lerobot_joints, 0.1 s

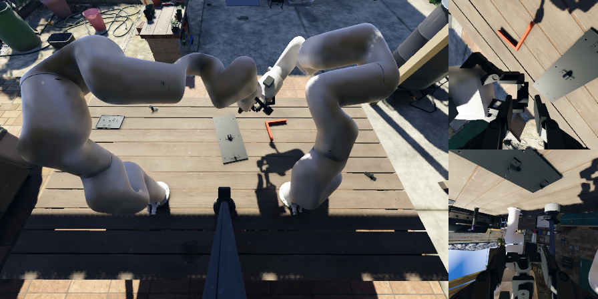R joints 37 23 -40 104 51 113 26, 424 -136 238, -64 63 -45, -66 -74 -9, 54. L joints 61 -2 -5 121 -19 37 -64, 392 -112 272, 40 -24 -89, -63 63 -45, 34. Camera -97 0 788, 46 0 -89, 0 -100 0
{"right_j1.pos": 37.4, "right_j2.pos": 23.4, "right_j3.pos": -40.5, "right_j4.pos": 104.3, "right_j5.pos": 51.0, "right_j6.pos": 113.1, "right_j7.pos": 25.7, "right_grip.pos": 60, "left_j1.pos": 60.8, "left_j2.pos": -1.8, "left_j3.pos": -4.8, "left_j4.pos": 121.0, "left_j5.pos": -19.2, "left_j6.pos": 37.0, "left_j7.pos": -64.3, "left_grip.pos": 38}

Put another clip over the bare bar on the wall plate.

{"right_j1.pos": 37.4, "right_j2.pos": 23.4, "right_j3.pos": -40.5, "right_j4.pos": 104.3, "right_j5.pos": 51.0, "right_j6.pos": 113.2, "right_j7.pos": 25.7, "right_grip.pos": 49, "left_j1.pos": 60.7, "left_j2.pos": -0.9, "left_j3.pos": -4.9, "left_j4.pos": 120.9, "left_j5.pos": -19.3, "left_j6.pos": 36.0, "left_j7.pos": -64.3, "left_grip.pos": 0}
